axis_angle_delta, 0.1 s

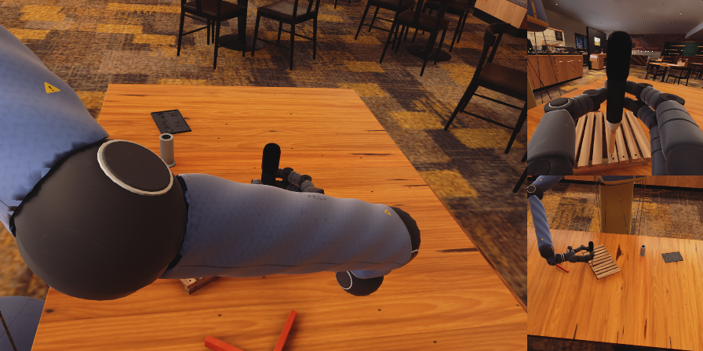R 667 -406 199, -6 100 -1, 100 6 0, 21, tips 0 -22 175, 15 22 177, -15 22 177. Base. Camera 274 -962 708, 46 67 -58, 86 -50 10

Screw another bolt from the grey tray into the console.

position: -0.2 0.2 0.7; gripper: 0.6; thumb: 0.0 1.8 -0.8; index: 0.0 -1.4 -0.5; middle: 0.0 -1.6 -0.6
base: 0.0 0.0 0.0
